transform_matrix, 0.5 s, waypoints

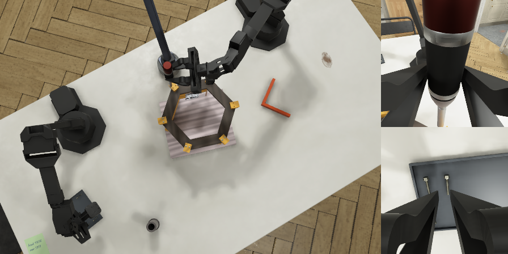R 415 -622 39, 0 0 -100, -99 -12 0, 12. L 155 -64 353, -41 -86 -31, -90 43 0, 30. Camera 515 -192 1414, -16 10 -98, 50 87 0
right matrix: 0.116 -0.993 -0.004 0.415 -0.993 -0.116 0.001 -0.622 -0.001 0.003 -1.000 0.039; gripper: 0.012
left matrix: -0.137 -0.903 -0.408 0.155 -0.279 0.430 -0.858 -0.064 0.950 -0.003 -0.311 0.353; gripper: 0.030

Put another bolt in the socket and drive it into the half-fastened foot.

right matrix: 0.118 -0.993 -0.005 0.414 -0.993 -0.118 -0.001 -0.622 0.001 0.005 -1.000 0.034
left matrix: -0.135 -0.903 -0.409 0.156 -0.279 0.431 -0.858 -0.061 0.951 -0.002 -0.311 0.348; gripper: 0.025
